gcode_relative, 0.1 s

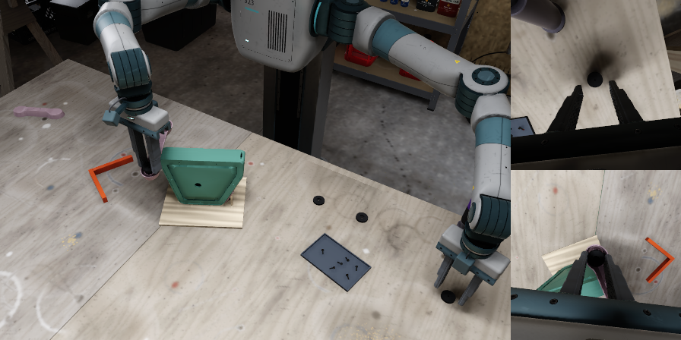R 723 39 220, 0 0 -100, 0 -100 0, 31. L 552 749 43, 0 0 -100, 26 97 0, 50. Base. Camera 1268 665 976, -61 -37 -70, -53 85 0

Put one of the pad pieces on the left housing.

T1 G91 G1 X0.1 Y0.1 Z-0.5 A0.0 B0.0 C0.0 S0.2
